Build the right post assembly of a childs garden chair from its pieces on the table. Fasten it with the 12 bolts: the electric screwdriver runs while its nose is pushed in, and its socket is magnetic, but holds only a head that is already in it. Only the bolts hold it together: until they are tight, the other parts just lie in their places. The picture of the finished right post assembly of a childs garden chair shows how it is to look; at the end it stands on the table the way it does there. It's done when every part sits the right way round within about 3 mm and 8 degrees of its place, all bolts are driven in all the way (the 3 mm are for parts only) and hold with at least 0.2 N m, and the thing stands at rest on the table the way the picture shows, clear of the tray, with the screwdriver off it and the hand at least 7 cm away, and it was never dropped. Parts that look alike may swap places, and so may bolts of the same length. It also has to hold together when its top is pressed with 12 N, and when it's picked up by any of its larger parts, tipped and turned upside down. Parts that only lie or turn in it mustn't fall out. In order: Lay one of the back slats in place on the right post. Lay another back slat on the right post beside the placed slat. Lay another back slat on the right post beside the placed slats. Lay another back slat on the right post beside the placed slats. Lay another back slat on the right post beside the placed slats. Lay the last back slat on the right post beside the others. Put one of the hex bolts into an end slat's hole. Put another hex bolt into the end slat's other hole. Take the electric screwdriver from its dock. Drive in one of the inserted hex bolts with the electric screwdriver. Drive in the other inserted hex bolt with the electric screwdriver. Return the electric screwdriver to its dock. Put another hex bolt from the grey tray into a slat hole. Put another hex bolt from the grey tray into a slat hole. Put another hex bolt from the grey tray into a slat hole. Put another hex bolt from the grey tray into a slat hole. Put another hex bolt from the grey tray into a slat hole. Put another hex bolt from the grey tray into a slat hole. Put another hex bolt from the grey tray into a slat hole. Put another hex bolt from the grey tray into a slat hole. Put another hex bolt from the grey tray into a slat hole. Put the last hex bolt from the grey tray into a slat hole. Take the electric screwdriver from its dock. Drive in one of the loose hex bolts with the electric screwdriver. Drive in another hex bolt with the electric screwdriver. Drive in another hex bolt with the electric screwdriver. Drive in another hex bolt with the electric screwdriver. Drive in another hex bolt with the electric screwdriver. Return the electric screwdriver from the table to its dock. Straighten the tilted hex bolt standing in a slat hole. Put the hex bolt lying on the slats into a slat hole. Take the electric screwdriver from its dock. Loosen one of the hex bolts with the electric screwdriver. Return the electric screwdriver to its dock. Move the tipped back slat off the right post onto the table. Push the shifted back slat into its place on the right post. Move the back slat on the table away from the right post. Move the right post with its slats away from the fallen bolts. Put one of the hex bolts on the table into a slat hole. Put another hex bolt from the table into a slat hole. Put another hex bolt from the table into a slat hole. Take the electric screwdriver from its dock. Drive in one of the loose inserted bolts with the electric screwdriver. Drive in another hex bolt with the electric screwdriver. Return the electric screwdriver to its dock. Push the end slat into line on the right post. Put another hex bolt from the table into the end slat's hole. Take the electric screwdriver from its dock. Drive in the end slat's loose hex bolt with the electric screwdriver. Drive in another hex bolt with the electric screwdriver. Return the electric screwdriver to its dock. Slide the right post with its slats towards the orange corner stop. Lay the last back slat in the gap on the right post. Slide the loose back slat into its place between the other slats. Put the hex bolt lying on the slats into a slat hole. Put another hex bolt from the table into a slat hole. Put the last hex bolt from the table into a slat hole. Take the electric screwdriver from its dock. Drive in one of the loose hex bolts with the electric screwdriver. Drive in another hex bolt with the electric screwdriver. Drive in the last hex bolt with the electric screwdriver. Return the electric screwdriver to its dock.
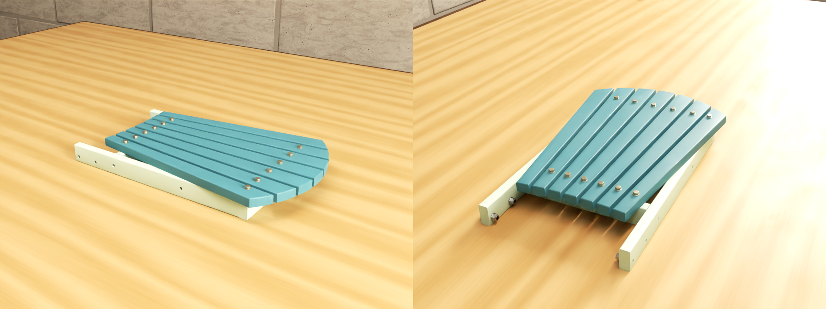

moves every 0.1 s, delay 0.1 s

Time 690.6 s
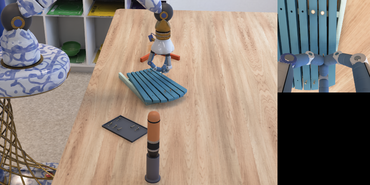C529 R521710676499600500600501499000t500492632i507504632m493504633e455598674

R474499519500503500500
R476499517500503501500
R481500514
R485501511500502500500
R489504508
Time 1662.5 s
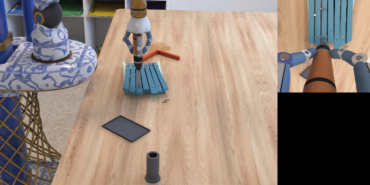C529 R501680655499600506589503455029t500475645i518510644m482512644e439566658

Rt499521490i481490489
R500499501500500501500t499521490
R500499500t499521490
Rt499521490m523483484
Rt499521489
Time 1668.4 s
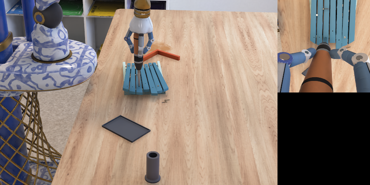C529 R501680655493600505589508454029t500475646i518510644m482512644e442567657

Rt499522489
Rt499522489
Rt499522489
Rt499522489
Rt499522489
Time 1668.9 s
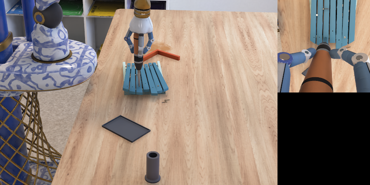C529 R501680655493600505589508454029t500475646i518510644m482512644e442567657

Rt499522489
Rt499522488
Rt499522488
Rt499522488
Rt499522489
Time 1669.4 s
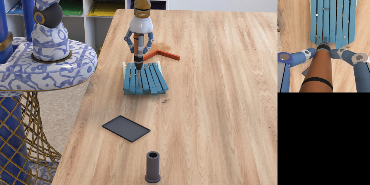C529 R501680655493600505589508454029t500475645i518510644m483512644e442567657

Rt499522489
Rt499522489
Rt499522489
Rt499522489
Rt499522489
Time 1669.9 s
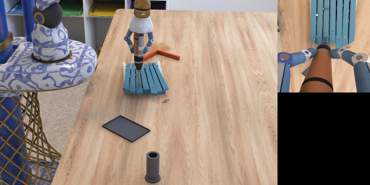C529 R501680655493600505589508454029t500475645i518510644m483512644e442567657

Rt499522489
Rt499522489
Rt499522488
Rt499522488
Rt499522488
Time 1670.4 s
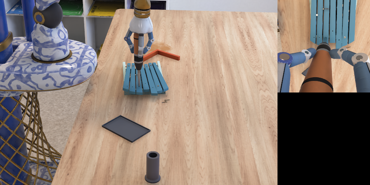C529 R501680655493600505589508454029t500475645i518510644m483512644e442567657

Rt499522489i483491491
Rt499522489
Rt499522489
Rt499522489
Rt499522489
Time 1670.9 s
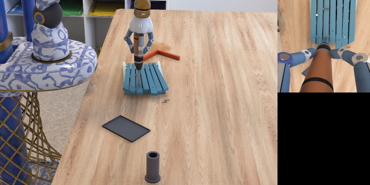C529 R501680655493600505589508454029t500475645i518510644m483513644e442567657

Rt499522489
Rt499522488
Rt499522488
Rt499522489
Rt499522489
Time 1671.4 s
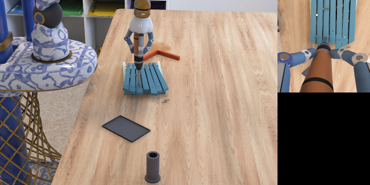C529 R501680655493600505589508454029t500475645i518510644m483513644e442567657

Rt499522489
R499499500500500502500t499522489
Rt499522489
R500499500501500503500t499522488
Rt499522489
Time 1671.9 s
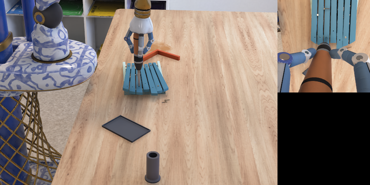C529 R501680655491599505588510455029t500475645i518510644m483513644e443567656

R500498500500500502500t499522489
Rt499522489i483491492
Rt499522489
Rt499522489
Rt499522489
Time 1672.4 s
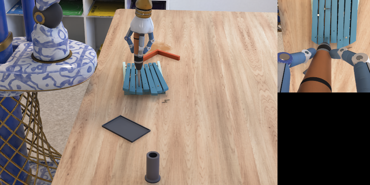C529 R501680655490599505588511454029t500475645i518510644m483513644e443567656

Rt499522489
Rt499522489
Rt499522489
Rt499522489
Rt499522489
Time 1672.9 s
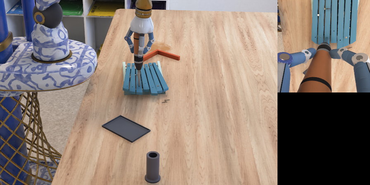C529 R501680655490599505588511454029t500475645i518510644m483513644e443567656

Rt499522489
Rt499522489
Rt499522489
Rt499522489
Rt499522489
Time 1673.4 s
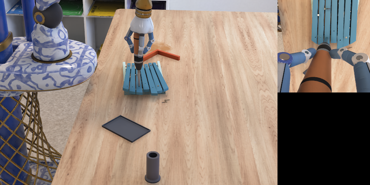C529 R501680655490599505588511454029t500475645i518510644m483513644e443567656

Rt499522489m522482484
Rt499522488
Rt499522488
Rt499522488
Rt499522489
